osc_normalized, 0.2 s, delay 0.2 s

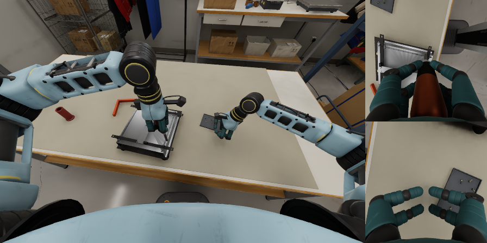R 433 -174 76, -1 37 -93, 100 5 1, 8, tips 19 -12 109, 19 12 109, -19 12 109, -19 -12 109. L 356 76 251, -2 -5 -100, -100 0 2, 12, tips 19 14 130, 19 -13 130, -19 -5 130, -19 4 129. Base. Head 0 55. Camera 125 -1 609, 57 0 -82, 0 -100 0

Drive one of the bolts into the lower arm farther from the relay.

[0.152, -0.134, -0.061, -0.169, -0.030, 0.094, 0.86, 0.000, 0.000, 0.000, 0.000, 0.000, 0.000, 0.000, 0.000, 0.000, 0.000, 0.000, 0.000, -0.001, 0.007, -0.027, 0.009, 0.012, 0.000, 1.00, 0.000, 0.000, 0.000, 0.000, 0.000, 0.000, 0.000, 0.000, 0.000, 0.000, 0.000, 0.000, 0.000, 0.000, 0.000, 0.000, 0.000]
